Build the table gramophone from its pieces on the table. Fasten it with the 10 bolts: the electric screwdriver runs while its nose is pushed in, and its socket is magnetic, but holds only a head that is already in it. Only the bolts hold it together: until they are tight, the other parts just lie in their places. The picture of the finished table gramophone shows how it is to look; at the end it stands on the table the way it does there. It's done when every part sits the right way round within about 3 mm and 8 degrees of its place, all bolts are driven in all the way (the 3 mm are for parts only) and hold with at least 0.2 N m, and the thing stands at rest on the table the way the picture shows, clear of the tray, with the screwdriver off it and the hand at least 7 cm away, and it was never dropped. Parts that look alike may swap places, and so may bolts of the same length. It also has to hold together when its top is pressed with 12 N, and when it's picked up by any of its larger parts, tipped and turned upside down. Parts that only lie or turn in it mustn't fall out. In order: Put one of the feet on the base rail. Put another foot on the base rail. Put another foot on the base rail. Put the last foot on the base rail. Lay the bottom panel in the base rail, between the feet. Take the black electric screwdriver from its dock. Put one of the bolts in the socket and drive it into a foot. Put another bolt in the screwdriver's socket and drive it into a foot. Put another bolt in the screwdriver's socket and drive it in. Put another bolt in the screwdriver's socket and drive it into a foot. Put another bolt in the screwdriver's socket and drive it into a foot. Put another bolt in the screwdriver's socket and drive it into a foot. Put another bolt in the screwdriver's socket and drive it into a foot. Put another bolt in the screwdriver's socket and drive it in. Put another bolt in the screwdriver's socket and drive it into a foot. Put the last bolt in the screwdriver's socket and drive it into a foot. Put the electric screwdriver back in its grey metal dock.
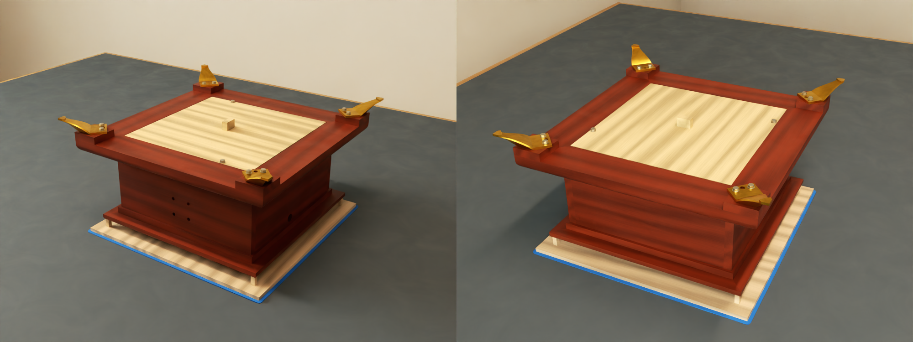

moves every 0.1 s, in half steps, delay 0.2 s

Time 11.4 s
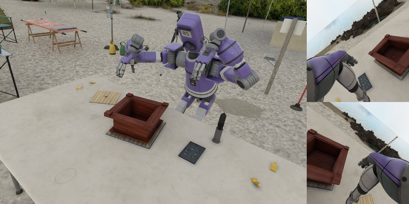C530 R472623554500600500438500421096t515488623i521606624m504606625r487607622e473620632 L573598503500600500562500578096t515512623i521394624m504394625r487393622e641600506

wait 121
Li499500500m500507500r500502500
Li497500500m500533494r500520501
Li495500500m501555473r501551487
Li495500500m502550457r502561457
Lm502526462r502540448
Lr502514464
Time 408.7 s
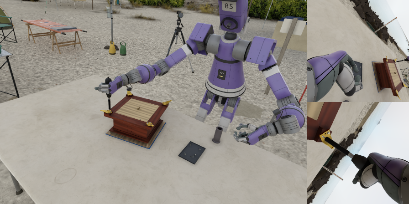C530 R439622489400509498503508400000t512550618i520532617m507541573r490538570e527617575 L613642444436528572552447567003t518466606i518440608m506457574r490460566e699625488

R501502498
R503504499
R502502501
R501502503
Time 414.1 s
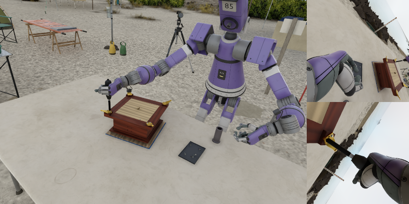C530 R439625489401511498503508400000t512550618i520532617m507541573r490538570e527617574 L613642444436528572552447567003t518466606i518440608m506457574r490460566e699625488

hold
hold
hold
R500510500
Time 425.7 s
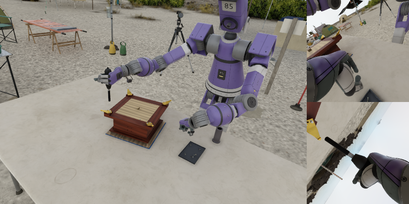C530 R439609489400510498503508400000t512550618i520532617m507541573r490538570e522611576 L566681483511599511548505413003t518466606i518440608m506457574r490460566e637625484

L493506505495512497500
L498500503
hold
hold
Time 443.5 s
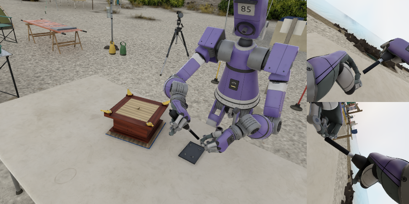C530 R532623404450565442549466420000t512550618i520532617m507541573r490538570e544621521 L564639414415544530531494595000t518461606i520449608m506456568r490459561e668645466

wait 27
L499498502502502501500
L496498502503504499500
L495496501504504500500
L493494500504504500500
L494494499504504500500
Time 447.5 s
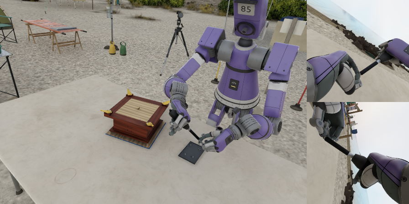C530 R531622404450565442549466420000t512550618i520532617m507541573r490538570e544621521 L562638415417542536535491593000t518461606i520449608m506456568r490459561e667644463

hold
L498500499t501498499
L501498498
L500498500502498497500
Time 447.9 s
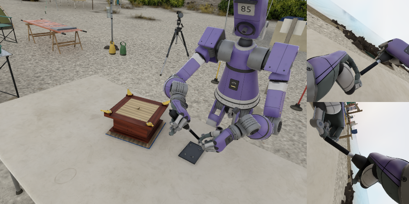C530 R531623404451565442549466420000t512550618i520532617m507541573r490538570e544621521 L562638414417542536535491593000t518461606i520449608m506456568r490459561e667644463

L499500502506494494500
R502498501500500500500 L501500503509490492500i500502499e495500497
L501498503512486491500e501496487
L502498501512488491500
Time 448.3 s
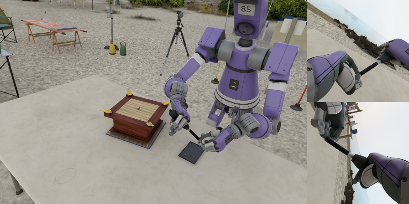C530 R531623404450565442549466420000t512550618i520532617m507541573r490538570e544621521 L562638414417544535532487594000t518461606i520449607m506456568r490459561e665644463

L499498502510490490500
L499498502507492492500
hold
L504502500501498498500
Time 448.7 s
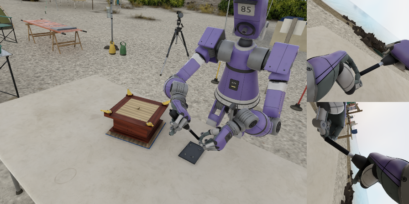C530 R532622404450564442549465420000t512550618i520532617m507541573r490538570e544621521 L562638415417547531523477595000t518461606i519449608m506456568r490459561e664643462

L509506500
L512512500
L514512499
L513512501
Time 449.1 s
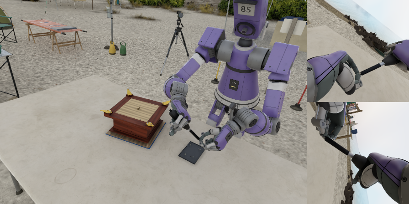C530 R532623404450564442549466420000t512550618i520532617m507541573r490538570e544622521 L563638415417548530521476595000t518461606i519449608m506456568r490459561e664643462

L511510501
L506508501t499498499
hold
hold
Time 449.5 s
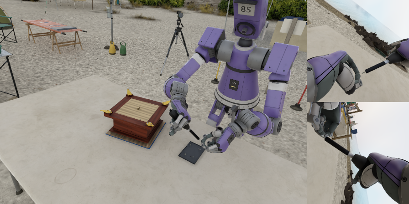C530 R532622404450564442549465420000t512550618i520532617m507541573r490538570e544622521 L566641415417548530521476595000t518460606i520450607m506456568r490459561e667644463

hold
hold
hold
hold
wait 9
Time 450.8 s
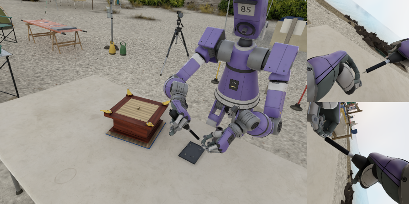C530 R532622404450564442549465420000t512550618i520532617m507541573r490538570e544622521 L566641415417548530521476595000t518460606i520450607m506456568r490459561e667644464

hold
hold
hold
hold
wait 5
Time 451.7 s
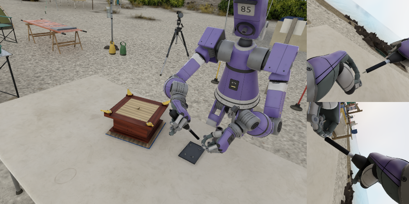C530 R532622404450564442549465420000t512550618i520532617m507541573r490538570e544622521 L566641415417548530521476595000t518460606i520450607m506456568r490459561e667644464

hold
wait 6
R498498503 L502500501
R491498520499502497500 L508498498t500501500i500498500m500500502r500500501
R479498541 L516496493t500504500i499493500m500501503r500501504
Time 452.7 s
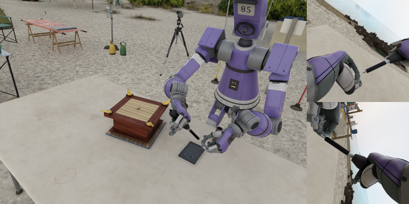C530 R532622404450564442549465420000t512550618i520532617m507541573r490538570e544622521 L566641415417548530521476595000t518460606i520450607m506456568r490459561e667644464

R467496562498504496500 L522492490t500506501i499491501m500500505r500501505
R457494579498506496500 L531488486i499493501m500501503
R451494590499506495500 L538486482t500503500m500500502
R449492593497506494500 L544484479m500500501
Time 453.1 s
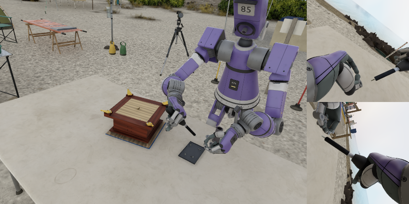C530 R527622412450564442547463420000t512550618i520532617m507541573r490538570e542623529 L569640413417548530521476595000t518463606i519443607m506457571r490460564e669644463

R450494596498506496500 L550484478m500499501e543488481
R451496594499506497500 L552482477
R449494593502508501500 L553482475
R448492595502510504500 L551484476
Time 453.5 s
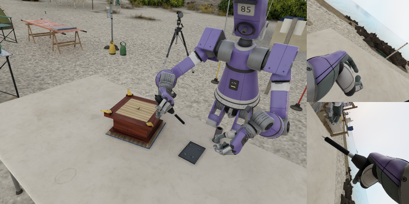C530 R517621432449564442542460419000t512550618i520532617m507541573r490538570e536623548 L578637409417548530521476595003t517466606i518440608m506457574r490460566e677642460

R448492595502510504500 L547486478
R449492593504510505500 L543488481
R451492594505512507500 L535490483
R454494593506512510500e507456585 L526490487
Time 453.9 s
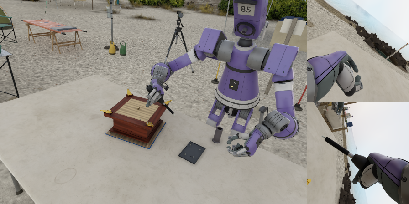C530 R506619452444563446538461416000t512550618i520532617m507541573r490538570e533617569 L589634404417548530521476595003t518466606i518440608m506456574r490460566e685640457

R453494595506512513500 L519492490
R454496593508512514500 L509496496
R455498592509514517500 L504500498
R454500593511516518500
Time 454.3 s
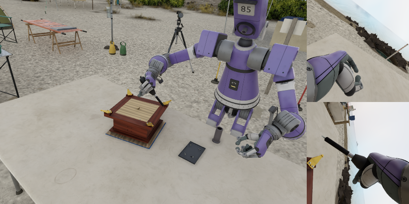C530 R495618473435560453534467412000t512550618i520532617m507541573r490538570e534606588 L595631401417548530521476595003t518466606i518440608m506456574r490460566e690638456

R453500591511516520500e538490554
R451496594512516523500
R451496594512518523500
R451498594513518526500
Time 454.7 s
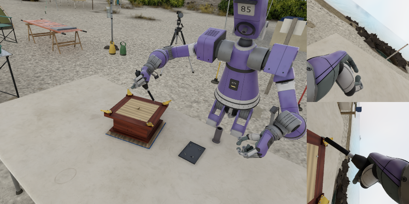C530 R486618490425554462529476408000t512550618i520532617m507541573r490538570e540599602 L596631401417548530521476595003t518466606i518440608m506456574r490460566e690638456

R450498596515518530500
R450500596516520532500
R450502596515520534500
R452504592514520531500
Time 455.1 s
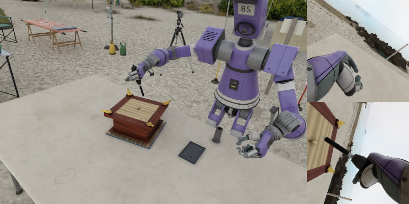C530 R475616511412540475522489403000t512550618i520532617m507541573r490538570e550600611 L596631401417548530521476595003t518466606i518440608m506456574r490460566e690638456

R457506584514518529500
R462510570511514525500
R478516543507508516500
R491520520503504506500
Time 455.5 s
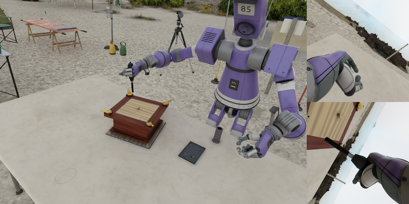C530 R464616531402519491510503401000t512550618i520532617m507541573r490538570e559606614 L596631401417548530521476595003t518466606i518440608m506456574r490460566e690638456

R499512506502502501500
hold
R501500498
hold
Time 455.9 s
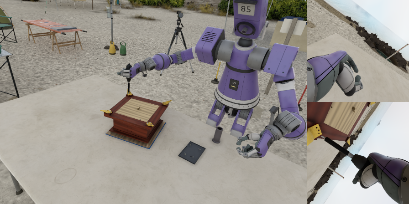C530 R460619540400509497504509400000t512550618i520532617m507541573r490538570e562609614 L596631401417548530521476595003t518466606i518440608m506456574r490460566e690638456

hold
hold
hold
hold
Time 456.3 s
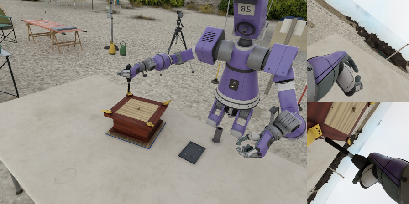C530 R460619540400509497504509400000t512550618i520532617m507541573r490538570e562609614 L596631401417548530521476595003t518466606i518440608m506456574r490460566e690638456

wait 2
R500500500
R502504501
R502508501
R502508501
R502506501
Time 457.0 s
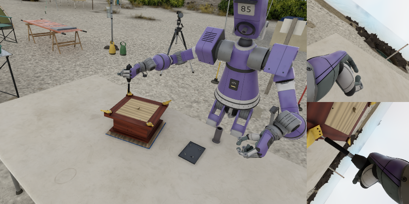C530 R460620540400509497504509400000t512550618i520532617m507541573r490538570e562609614 L596631401417548530521476595003t518466606i518440608m506456574r490460566e690638456

R500504500
R500506500
R499504497
L500500500
hold
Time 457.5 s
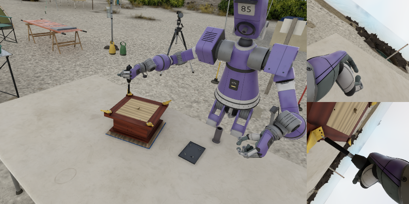C530 R460621540400509497504509400000t512550618i520532617m507541573r490538570e562610614 L596631401417548530521476595003t518466606i518440608m506456574r490460566e690638456

R504502500
R505502503
R502500504
R498498503
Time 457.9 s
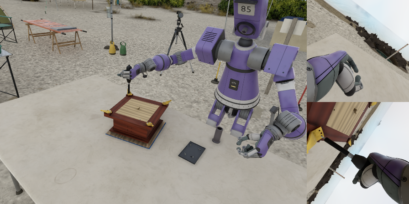C530 R460621539401510497504509400000t512550618i520532617m507541573r490538570e562610614 L596631401417548530521476595003t518466606i518440608m506456574r490460566e690638456

hold
R497500501
R497502498
R499504495
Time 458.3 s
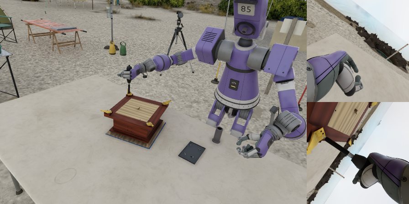C530 R460622540400509497504509400000t512551618i520532617m507541573r490538570e563610614 L596631401417548530521476595003t518466606i518440608m506456574r490460566e690638456

hold
R502502497m500500496
R504502498
R506502501
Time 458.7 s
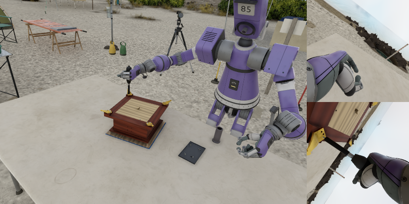C530 R460623540400509497504509400000t512550618i520532617m507541573r490538570e562611613 L596631401417548530521476595003t518466606i518440608m506456574r490460566e690638456

R504502505
R501504505
R497504505
R495502501
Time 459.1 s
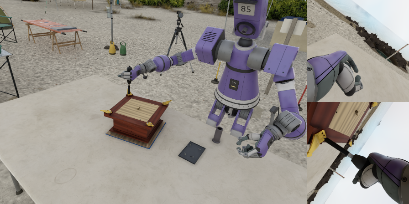C530 R461623540400509497504509400000t512550618i520532617m507541573r490538570e563611614 L596631401417548530521476595003t518466606i518440608m506456574r490460566e690638456

hold
R499502497
R501502498
hold
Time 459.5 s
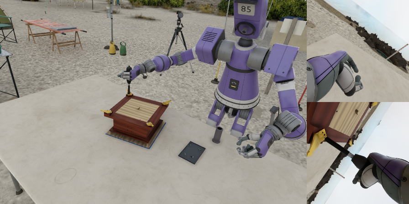C530 R460623540400509497504508400000t512551618i520532617m507541573r490538570e562610614 L596631401417548530521476595003t518466606i518440608m506456574r490460566e690638456

hold
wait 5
R500506500
R500508500
R500510500
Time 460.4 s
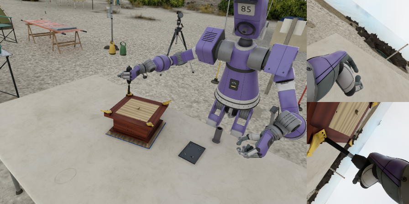C530 R460623540401510497504509400000t512550618i520532617m507541573r490538570e562610614 L596631401417548530521476595003t518466606i518440608m506456574r490460566e690638456

R500510500
R499510502
R499512502
hold
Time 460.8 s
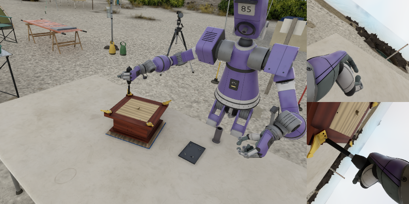C530 R460624540401510497504509400000t512550618i520532617m507541573r490538570e562611613 L596631401417548530521476595003t518466606i518440608m506456574r490460566e690638456

R501508503
hold
hold
hold
